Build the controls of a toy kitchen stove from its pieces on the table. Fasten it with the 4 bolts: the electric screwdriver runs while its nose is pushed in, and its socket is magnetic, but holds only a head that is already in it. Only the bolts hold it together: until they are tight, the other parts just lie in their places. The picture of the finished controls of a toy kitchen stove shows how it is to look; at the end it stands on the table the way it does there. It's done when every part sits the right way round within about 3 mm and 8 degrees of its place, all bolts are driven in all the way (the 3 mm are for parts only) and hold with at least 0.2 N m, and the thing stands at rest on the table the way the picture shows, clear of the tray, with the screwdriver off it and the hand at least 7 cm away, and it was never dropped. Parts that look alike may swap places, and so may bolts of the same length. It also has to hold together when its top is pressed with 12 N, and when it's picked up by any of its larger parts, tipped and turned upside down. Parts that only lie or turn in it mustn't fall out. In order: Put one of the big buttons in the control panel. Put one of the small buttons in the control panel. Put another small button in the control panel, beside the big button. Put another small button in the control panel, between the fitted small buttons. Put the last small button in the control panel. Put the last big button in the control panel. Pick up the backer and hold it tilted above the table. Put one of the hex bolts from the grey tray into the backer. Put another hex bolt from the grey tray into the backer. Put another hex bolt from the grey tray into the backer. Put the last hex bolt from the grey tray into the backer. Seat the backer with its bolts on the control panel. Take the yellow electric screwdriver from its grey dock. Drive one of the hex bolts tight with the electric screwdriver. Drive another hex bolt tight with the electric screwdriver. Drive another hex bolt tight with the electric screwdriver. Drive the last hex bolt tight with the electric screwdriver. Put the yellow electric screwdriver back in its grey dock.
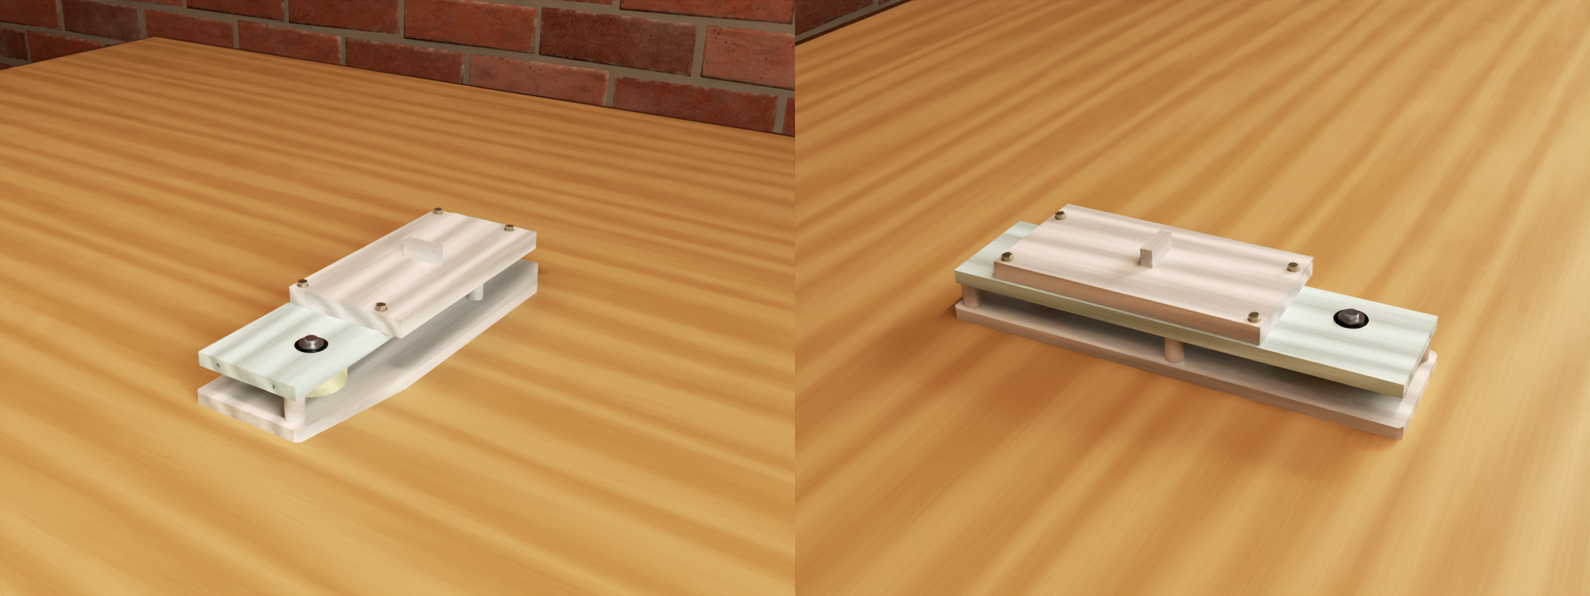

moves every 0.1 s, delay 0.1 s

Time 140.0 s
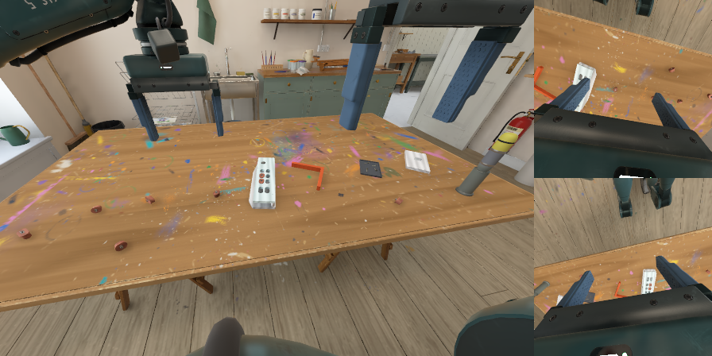C537 R538519300500600501402500482110e602482262 L465537332500600499402500482110e414509283

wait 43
R500497500 L500497500
R500490500e500490500 L500490500e500490500
R500482500e500481500 L500482500e500481500
R500476500e501474500 L500476500e499475500
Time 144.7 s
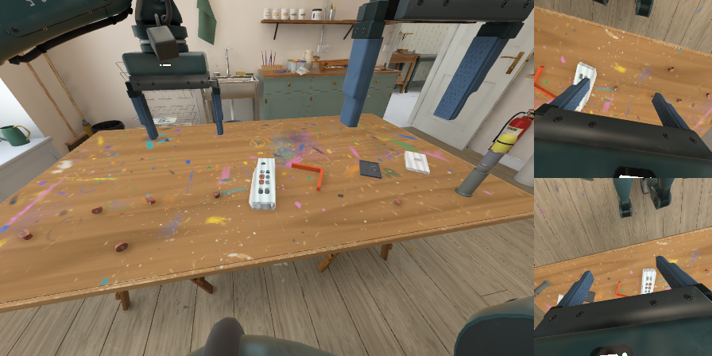C537 R538519300500600501402500482110e602482262 L465537332500600499402500482110e414509283

R500476500e501475500 L500476500e499475500
R500479500e501478500 L500479500e499478500
R500487500 L500486500
R500495500
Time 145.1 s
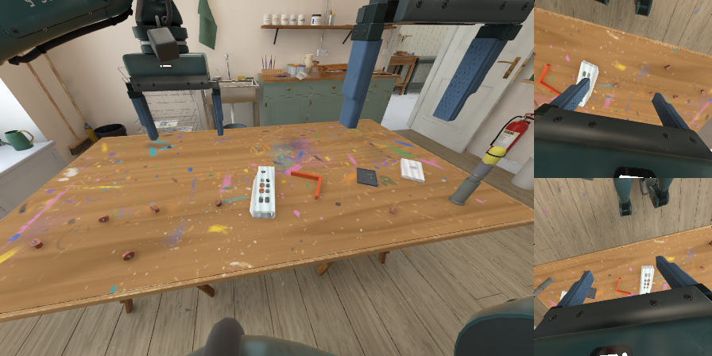C537 R538519300500600501402500482110e602482263 L465537332500600499402500482110e414509283

hold
hold
hold
L500500500
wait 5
L498501500500497500500e497497499
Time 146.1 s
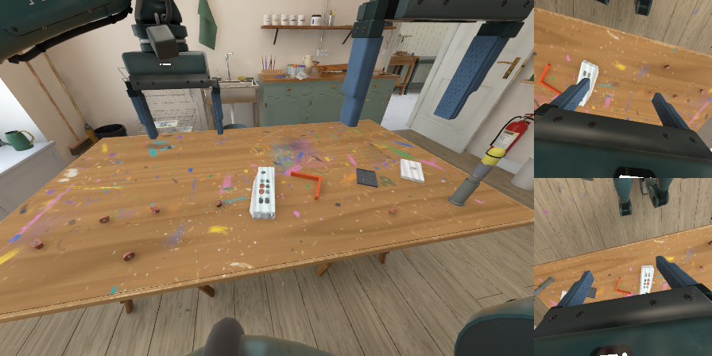C537 R538518300500600501402500482110e602481262 L465536332500600499402500482110e414508283

L495503499500491500500e494493495
L491507498500483500460e491488489
L486511497500474500460e487488486
L481514496500466500460
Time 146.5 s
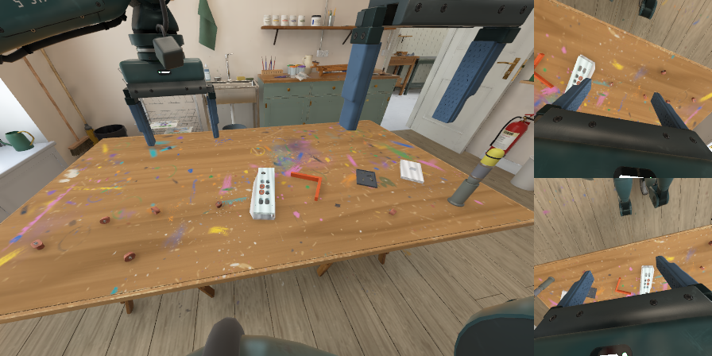C537 R538519300500600501402500482110e602482262 L461540331500600499409500460097e410505280

L478517494500460500460
L476519494500456500462e479502486
L476518495500455500500
L476518495500455500500
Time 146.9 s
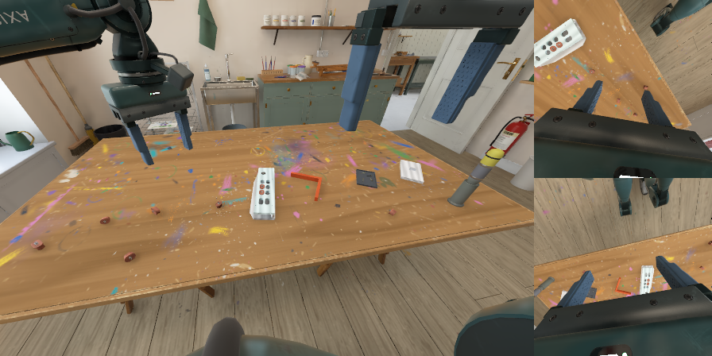C537 R538519300500600501402500482110e602482263 L451548329500600499448499414061e402506274

L476520494500455500500
L475520493500455500500e482502484
L475518493500455500500
L475517494500455500500
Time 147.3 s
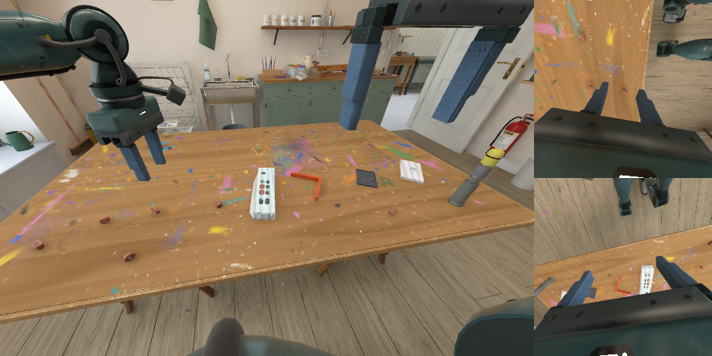C537 R538519300500600501402500482110e602482262 L441555326500600499511499401050e395507268

L475518496500455500500
L474519497500455500500
L474520497500454500500
L475521496500455500500
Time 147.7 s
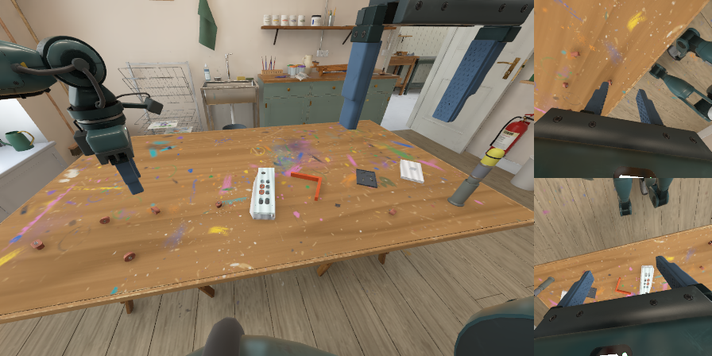C537 R538519300500600501402500482110e602482262 L430563325500600499569499428050e388510263

L476520496500455500500
L476519496500455500500
L475518496500455500500
L474519495500455500500e491504488
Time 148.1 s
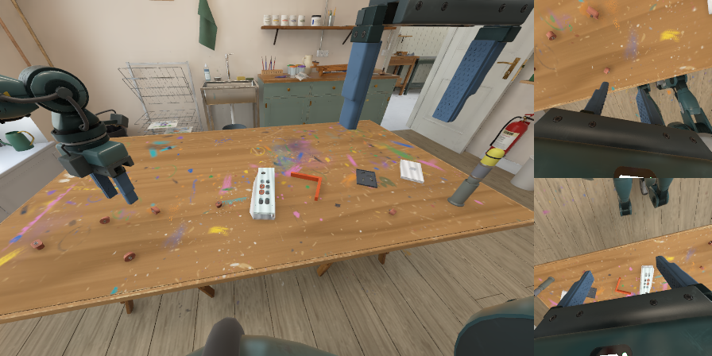C537 R538519300500600501402500482110e602482262 L420572323501600499599499484050e383513258

L474521495500455500500
L475521494500455501500
L476519493500455501500
L476518493500455500500
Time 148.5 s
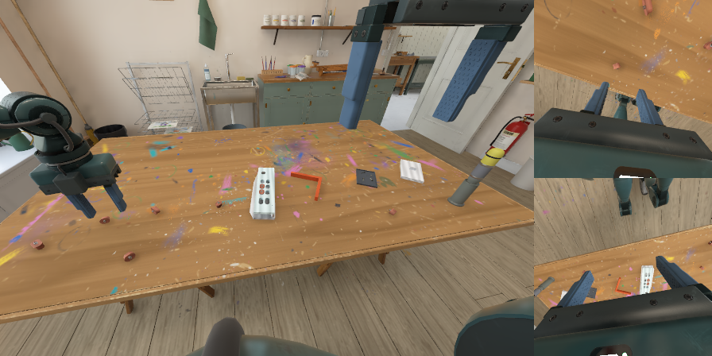C537 R538519300500600501402500482110e602482262 L410580320500600499588500547050e380515253

L475518494500455500500e488518489
L475519496500455500500
L475520495500455500500
L475520494500455500500e491517489
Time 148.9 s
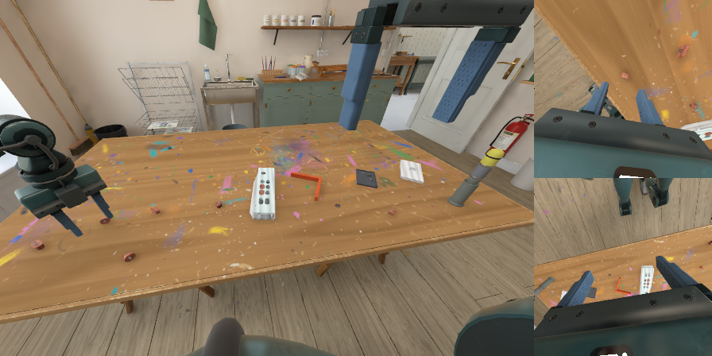C537 R538519300500600501402500482110e602482262 L399588318501600499541500591050e375522248

L476520494500455500500
L475520495500455500500
L476520496500455501500
L477519495500457500500
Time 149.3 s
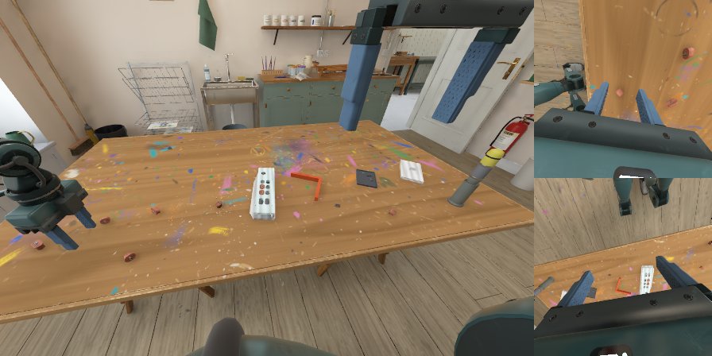C537 R538519300500600501402500482110e602482262 L390596316501600500485501599050e373527245

L480516496500462500500e496512493
L483513496500468500500
L488510498500475500500
L491507499500481500500
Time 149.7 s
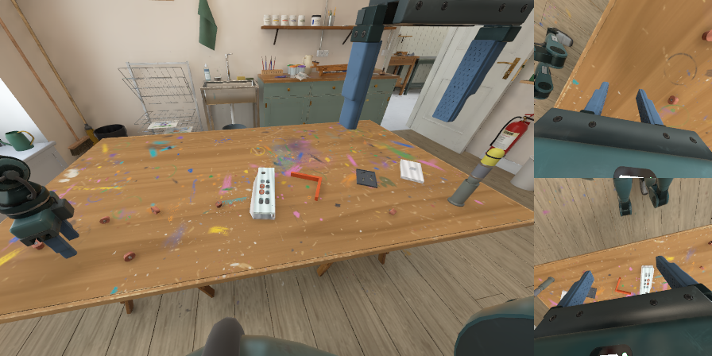C537 R538519300500600501402500482110e602482262 L382602314501600500435501576050e371531242

L493505499500486500500
L495504499500491500500
hold
L499501500
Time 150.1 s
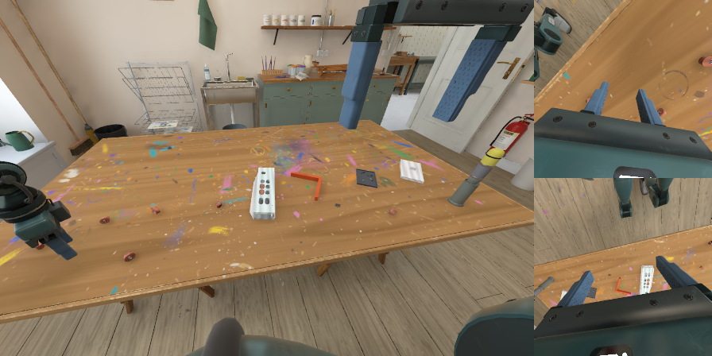C537 R538519300500600501402500482110e602482262 L380604314501600500425501566050e371532242

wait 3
B501499500
B506495500
B514489500
B523481500
